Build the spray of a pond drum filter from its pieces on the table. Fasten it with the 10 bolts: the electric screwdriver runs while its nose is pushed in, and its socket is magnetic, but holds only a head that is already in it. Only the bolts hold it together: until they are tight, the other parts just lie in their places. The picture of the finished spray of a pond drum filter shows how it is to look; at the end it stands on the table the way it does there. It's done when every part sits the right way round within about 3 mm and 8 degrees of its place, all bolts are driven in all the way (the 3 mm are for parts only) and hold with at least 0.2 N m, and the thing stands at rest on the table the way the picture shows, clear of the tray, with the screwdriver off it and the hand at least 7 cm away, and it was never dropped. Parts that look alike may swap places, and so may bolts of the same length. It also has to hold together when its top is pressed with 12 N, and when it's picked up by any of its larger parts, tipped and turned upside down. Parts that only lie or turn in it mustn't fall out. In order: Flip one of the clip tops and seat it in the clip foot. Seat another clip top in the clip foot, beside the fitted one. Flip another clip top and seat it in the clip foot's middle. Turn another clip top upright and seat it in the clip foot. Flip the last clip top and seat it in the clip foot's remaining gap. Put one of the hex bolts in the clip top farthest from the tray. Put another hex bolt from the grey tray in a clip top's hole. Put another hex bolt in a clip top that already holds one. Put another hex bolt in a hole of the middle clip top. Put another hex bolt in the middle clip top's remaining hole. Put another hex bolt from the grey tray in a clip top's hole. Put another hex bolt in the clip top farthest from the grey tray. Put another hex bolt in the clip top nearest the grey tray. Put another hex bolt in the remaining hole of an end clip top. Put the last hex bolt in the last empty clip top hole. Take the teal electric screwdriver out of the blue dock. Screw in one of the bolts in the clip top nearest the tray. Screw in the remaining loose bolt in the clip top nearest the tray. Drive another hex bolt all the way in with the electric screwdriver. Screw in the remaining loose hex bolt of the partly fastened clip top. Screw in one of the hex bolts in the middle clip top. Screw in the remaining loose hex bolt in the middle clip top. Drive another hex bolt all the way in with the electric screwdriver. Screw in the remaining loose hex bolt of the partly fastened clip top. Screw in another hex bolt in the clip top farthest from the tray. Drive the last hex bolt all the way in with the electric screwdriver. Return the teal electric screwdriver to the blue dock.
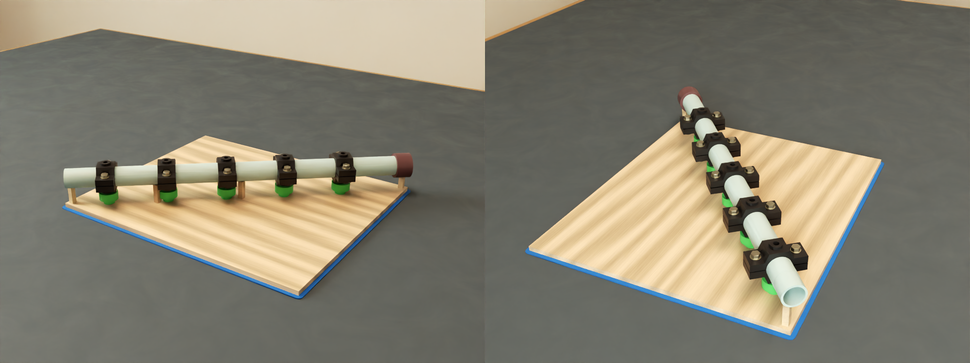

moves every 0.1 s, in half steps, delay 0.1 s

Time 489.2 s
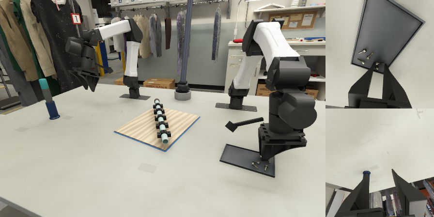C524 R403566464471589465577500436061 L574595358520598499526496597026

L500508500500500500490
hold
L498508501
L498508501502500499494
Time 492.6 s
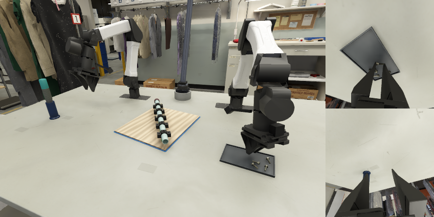C524 R403566464471589465577500436061 L566593362508599488596496529019

L500510500500506500500
L498514501
L496514502
L496516502
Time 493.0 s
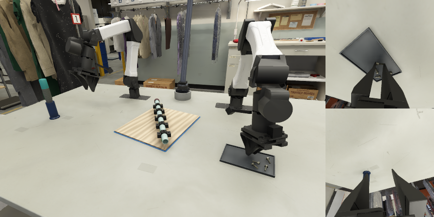C524 R403566464471589465577500436061 L566594361508599487597496525019

L497514504502502499514
L499510503502500499507
L499508503
hold
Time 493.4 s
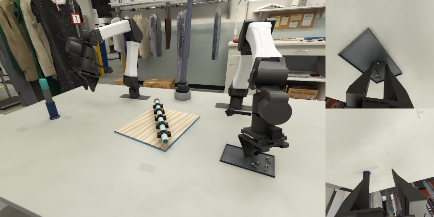C524 R403566464471589465577500436061 L566595361508599487597496525027

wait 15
L500498500500500500500
L500488500
L498480501
L499476498
L496478497499510498500
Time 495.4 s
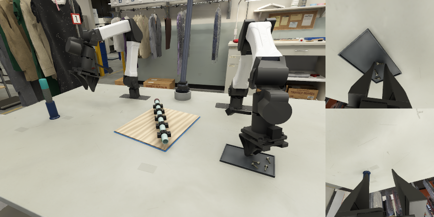C524 R403566464471589465577500436061 L566595362508599488597495525026

L496484500502520495500
L501488502507534490500
L500494504512548488495
L501498506517562485500
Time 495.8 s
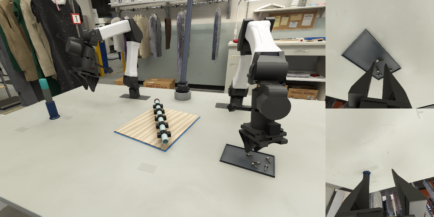C524 R403566464471589465577500436061 L566591362510599489599492513026

L501498506521572484500
L499494503524578484500
L499492498524580484496
L498492496526580485500
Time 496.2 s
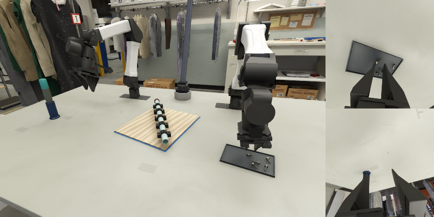C524 R403566464471589465577500436061 L566590363515599495595484472021

L496492495526578485500
L492492493525572488500
L491494491524566491496
L491498491523556492500
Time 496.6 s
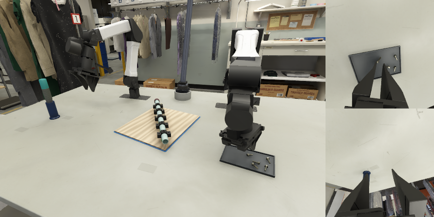C524 R403566464471589465577500436061 L565588362525597502560487421017

L493502494519548493500
L495506498515536495500
L498508501514526496500
L499514503509514496500
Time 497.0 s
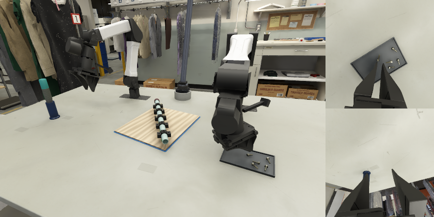C524 R403566464471589465577500436061 L564588361530595506530497405013

L500516504507508497500
L503514505
L504508505502500499500
L500506504
